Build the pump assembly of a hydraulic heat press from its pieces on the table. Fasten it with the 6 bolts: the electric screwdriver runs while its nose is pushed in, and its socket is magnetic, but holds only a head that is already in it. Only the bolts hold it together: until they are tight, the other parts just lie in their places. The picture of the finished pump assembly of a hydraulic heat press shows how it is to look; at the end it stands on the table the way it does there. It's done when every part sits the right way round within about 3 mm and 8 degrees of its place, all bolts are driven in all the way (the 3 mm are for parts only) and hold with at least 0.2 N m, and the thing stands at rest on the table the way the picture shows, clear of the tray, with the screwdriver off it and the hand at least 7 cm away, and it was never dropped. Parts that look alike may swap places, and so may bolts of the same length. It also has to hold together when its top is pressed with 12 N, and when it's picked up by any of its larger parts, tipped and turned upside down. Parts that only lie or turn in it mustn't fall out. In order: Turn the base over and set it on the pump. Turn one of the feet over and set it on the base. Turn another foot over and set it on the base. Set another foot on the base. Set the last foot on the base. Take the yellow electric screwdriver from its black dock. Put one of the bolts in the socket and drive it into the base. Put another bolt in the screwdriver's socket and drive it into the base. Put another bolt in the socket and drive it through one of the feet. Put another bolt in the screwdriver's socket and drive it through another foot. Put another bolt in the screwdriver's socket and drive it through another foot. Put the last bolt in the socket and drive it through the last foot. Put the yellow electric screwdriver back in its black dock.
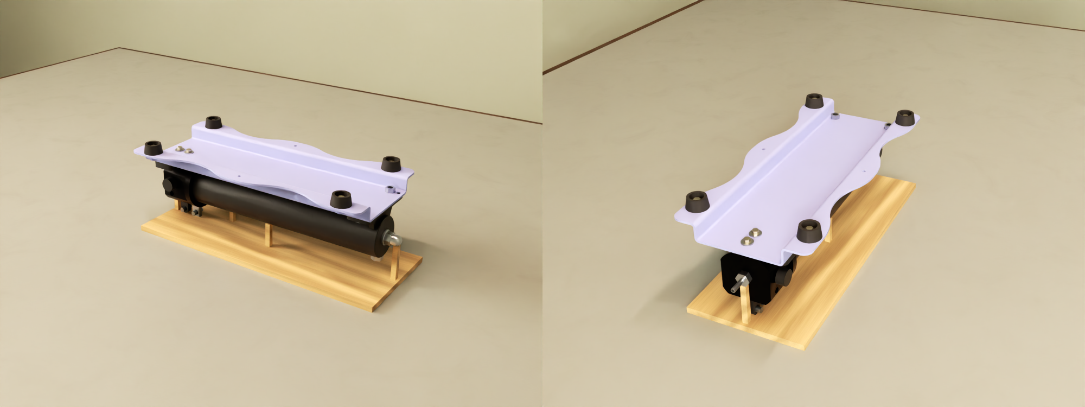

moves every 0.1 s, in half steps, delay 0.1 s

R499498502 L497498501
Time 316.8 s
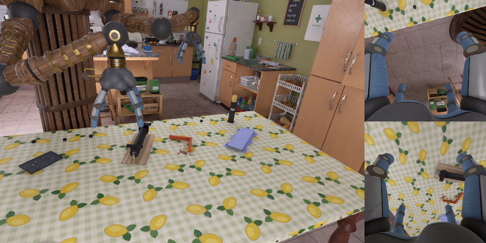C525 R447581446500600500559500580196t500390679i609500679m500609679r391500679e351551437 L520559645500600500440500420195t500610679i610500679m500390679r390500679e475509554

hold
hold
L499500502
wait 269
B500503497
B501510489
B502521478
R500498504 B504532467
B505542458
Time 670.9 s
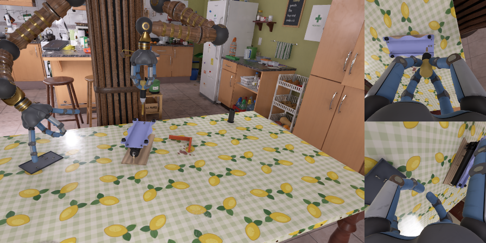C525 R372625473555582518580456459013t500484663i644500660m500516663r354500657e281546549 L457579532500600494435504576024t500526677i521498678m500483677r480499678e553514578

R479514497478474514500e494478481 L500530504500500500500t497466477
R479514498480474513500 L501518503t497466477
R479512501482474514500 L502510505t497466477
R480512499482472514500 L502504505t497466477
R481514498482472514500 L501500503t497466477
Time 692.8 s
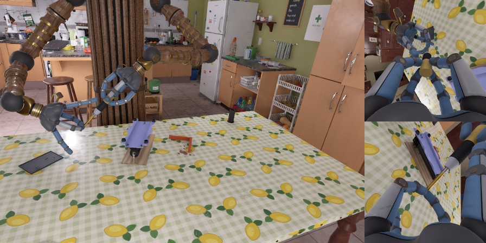C525 R397615479583549527536490407000t500493662i636500666m500508662r365500666e294560553 L423584492436567463481533592024t500527677i522499678m501483677r481499678e543541591

L500500504523474511500t497465476
L500498504523474513500t497465476r537510473
L500498504523476513500t497465476e485520508
L500500504523476513500t497465476r536510474
L499500502523474513500t497465476
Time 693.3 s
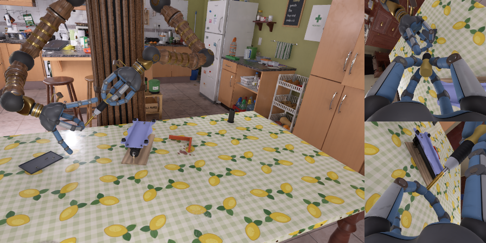C525 R397615479583549527536490407000t500493662i636500666m500508662r365500666e295560553 L423584492437568463456508589024t500527677i522499678m501483677r481499678e539548594

L499498502523474513500t497465476
L500498504519478511500t497465476m498524484
L505494507510488507500t497465476
L508488506t497465476
R501498503 L511488505t497465476e511490496
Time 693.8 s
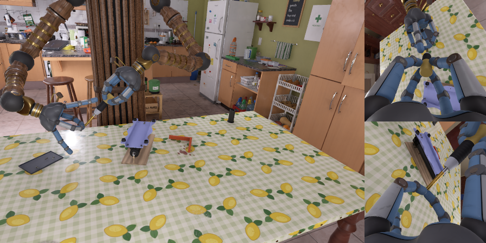C525 R397615479583548527536490407000t500493662i636500666m500508662r365500666e295560553 L424584493438569462439487578024t500527677i522499678m500483677r480499678e535553597

L513488506t497465476
L513490506t497465476
L513492506t497465476
Lt497465476m499524485r537510473
Lt497465476
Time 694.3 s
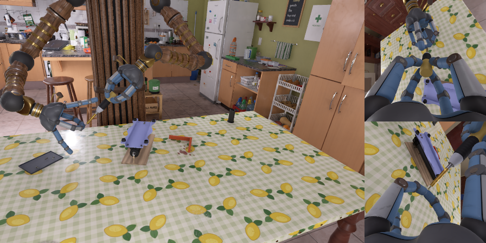C525 R397615479583549527536490407000t500493662i636500666m500508662r365500666e294560553 L427582493438569462439487578024t500527677i522499678m500483677r480499678e538552598

Lt497465476
Lt497465476
Lt497465476
Lt497465476
Lt497465476
Lt497465476
Lt497465476
Lt497465476
Lt497465476i463510473
Lt497465476
Lt497465476
R497496501 L506494505t497465476r536510474
R489494499e495490488 L514492509t497465476
R474490494499498502500 L526486519502500496500t497465476r537510473
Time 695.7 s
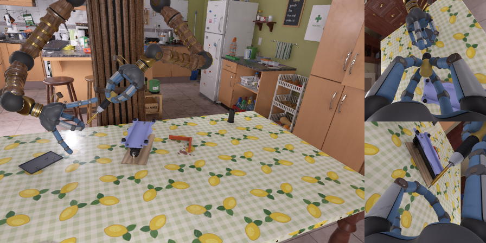C525 R397615479583549527536490407000t500493662i636500666m500508662r365500666e294560553 L427582494438568462439487578024t500527677i522499678m500483677r480499678e538552599

R458488486496498505500i504500496 L542480534504500491500t497465476
R454494484488496510500t500499500i505500496m500500499r499500499 L551478545509500482500t497465476
R457508488481492515500t500495501i508500493m500504500r495500496 L553480555515500474500t497465476e543442481
R462518491477488520500t500492501i509500492m500507501r491500493 L556480558518500468500t497465476r536511474
R467524491473486523500t500492501i508500493m500508502r492500494 L561482558518502467500t497465476
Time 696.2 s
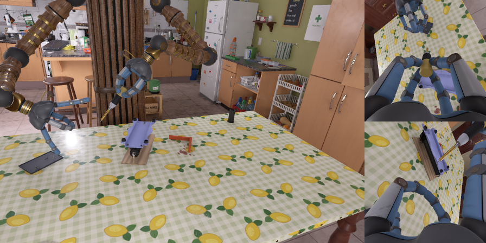C525 R386614476578556526541485410000t500491662i639500664m500508661r363500665e289555551 L439578503448578467437490577024t500527677i522499678m500483677r480499678e546544601

R469524491475486524500i503500497m500505501r494500495 L564484560518502467500t497465476
R471522495477486524500i505500496e480470481 L563484562518500467500t497465476e533430469
R470522497477484524500m500501500 L562484559519500465500t497465476r537510473
R470524497478484523500 L560482556519502465500t497465476
R471526495480484523500 L559484553520502468500t497465476
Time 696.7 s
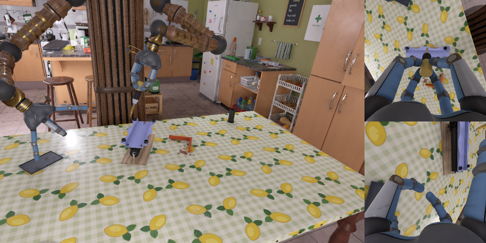C525 R376622473560577520557476422013t500484663i645500658m500516663r355500658e283548548 L457574520475595481435498576024t500527677i522499678m500483677r480499678e556526595

R471526495481482526500 L560488556520500468500t497465476e511438468
R471524495481482526500 L548506548515500474500t497465476
R471522495481482524500 L527532531510500485500t497465476
R470522497483482525500 L513538515506500492500t497465476r537510472
R470522497485480526500 L505528507t497465476
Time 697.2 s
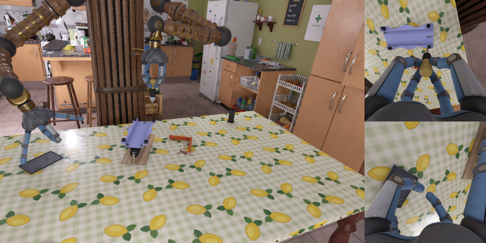C525 R367631470538592513575477438013t500483663i646500657m500516663r354500657e281542544 L470576532499600495436503577024t500527677i522499678m500483677r480499678e559516591

R472524498485480526500e500474469 L501516503t497465476
R471522495485480526500 L501510503t497465476
R471524495487480527500 L500504504t497465476
R472532498489480528500 Lt497465476
R478540500491482522500 Lt497465476
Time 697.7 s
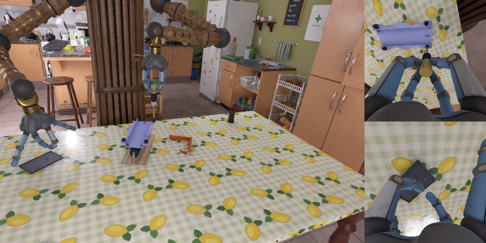C525 R358638468513599504590490457013t500483663i646500657m500516663r354500657e280536537 L471582533501600497436503577024t500527677i522499678m500483677r480499678e558518591

R484546501495488515500 Lt497465476
R493540501497494507500 Lt497465476
R497526501 Lt497465476
R501512503499500502500 Lt497465476
Lt497465476
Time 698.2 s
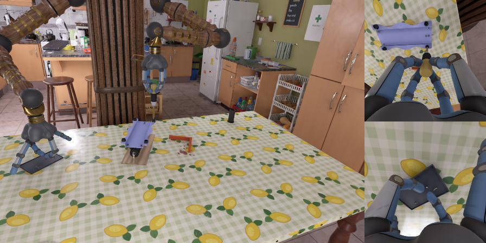C525 R354650467501600500594499466013t500483663i646500657m500516663r354500657e284537534 L471582533501600497436503577024t500527677i522499678m500483677r480499678e558518591

R501498503 Lt497465476
Lt497465476
Lt497465476
Lt497465476
Lt497465476
Lt497465476
Lt497465476
Lt497465476
Lt497465476
Lt497465476
Lt497465476
Lt497465476
Lt497465476
Lt497465476
Lt497465476
Lt497465476
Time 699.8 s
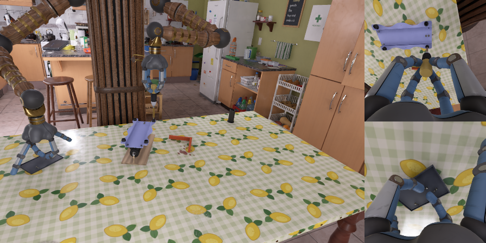C525 R354650467500600500594500466013t500483663i646500657m500516663r354500657e284537534 L471582533501600497436503577024t500527677i522499678m500483677r480499678e558518591

Lt497465476
Lt497465476
Lt497465476
R500500500 L501500503t497465476
R500502500 L503502504t497465476i463511472
R501502503 L503504504t497465476
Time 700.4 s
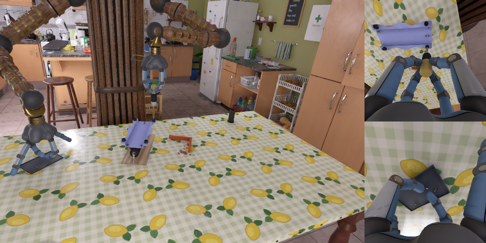C525 R353651467500600500594500466013t500483663i646500657m500516663r354500657e285537534 L471582533501600497436503577024t500527677i522499678m500483677r480499678e558519591

R501504503 L503504504t497465475
R502506501498498499500 L503504504t497465476
R502506501 L501504503t497465476
R502504501500498500500 L501502503t497465476
R504504502 L501500503t497465476
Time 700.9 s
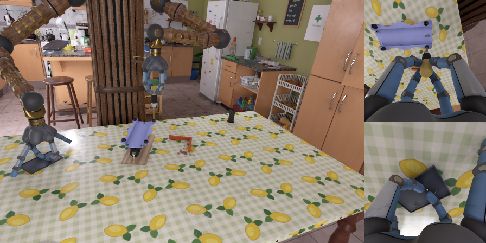C525 R353652467500600500594500467013t500483663i646500657m500516663r354500657e285538534 L471584533501600497436503577024t500527677i522499678m500483677r480499678e558519592

R503502504 Lt497465476
Lt497465476
Lt497465476
Lt497465476
R501500503 Lt497465476
Lt497465476
Rm500501501 Lt497465476
Lt497465476
Rt500500501 Lt497465476
Lt497465476
Lt497465476
Lt497465476
Rt500499501m501501501 L500500504t497465476
L500502504t497465476
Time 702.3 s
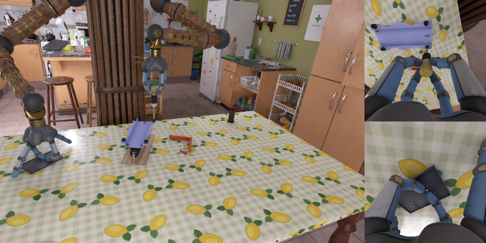C525 R354653467500600500595500468012t500484663i646500657m500516663r354500657e286539533 L471584533501600497436503577024t500527677i522499678m500483677r480499678e558520592

L500502504t497465476m499523486
L500504504t497465476
L501504503t497465476e501496498
Rm500502501 Lt497465476
Lt497465476r537511473
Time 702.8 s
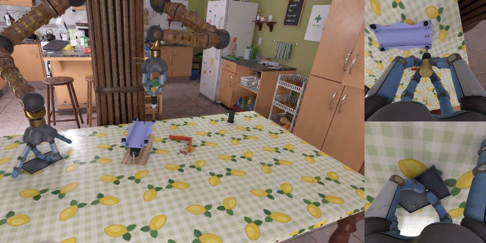C525 R354653467500600500595500468012t500484663i646500657m500516663r354500657e286539533 L471585533501600497436503577024t500527677i522499678m500483677r480499678e558520592

Lt497465476
Lt497465476i463511473
Rt500498501 Lt497465476
Lt497465476
Lt497465476
Lt497465476
Lt497465476
Lt497465476
Lt497465476
Lt497465476
Rm500501501 Lt497465476
Rt500504501m500496501 L501502503t497465476
Rt500505500m500495500 L500506504t497465476
Rt500505500m500495500 L500508504t497465476
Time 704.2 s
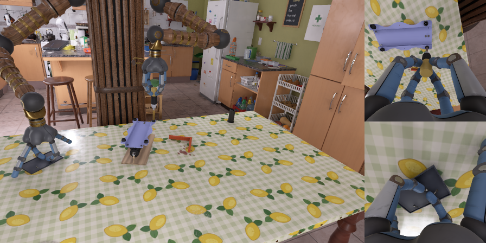C525 R354653467500600500595500468009t500486663i646500657m500514663r354500657e286539533 L471586533501600497436503577024t500527677i522499678m500483677r480499678e558520592

Rt500505500m500495500 L501510503t497465476
Rt500504500m500495500 L501510503t497465476
Rt500504500m500495500 Lt497465476r536511474
Rt500501499i498500502m500498498r502500502 Lt497465476
Ri495500504r504500504 Lt497465476r536511473
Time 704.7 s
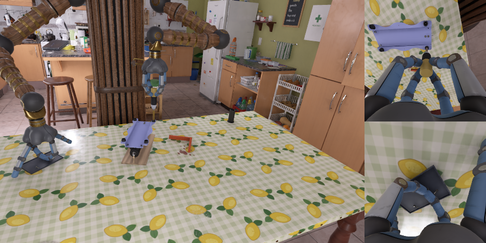C525 R354653467500600500595500468000t500492663i646500657m500508663r354500657e286539533 L471586534501600497436503577024t500527677i522499678m500483677r480499678e558520592

R499498502m500499498r505500504 Lt497465476
R500490500i496500503m500499499r507500506 Lt497465476
R500480500i495500504r506500505 Lt497465476
R499474502i495500504r505500504 Lt497465476
R498474504 Lt497465476
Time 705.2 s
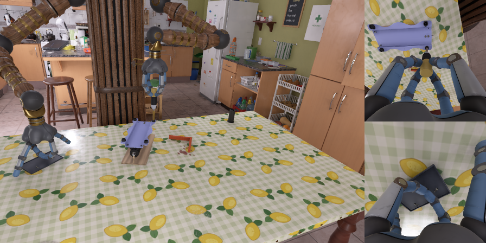C525 R354650467500600500595500468000t500492662i639500664m500508662r362500664e285538533 L471587533501600497436503577024t500527677i522499678m500483677r480499678e558520592

R499480502e495486491 Lt497465475
R502488501 Lt497465475
Ri499500501 Lt497465475
R501496503 Lt497465476r536511474
Lt497465476
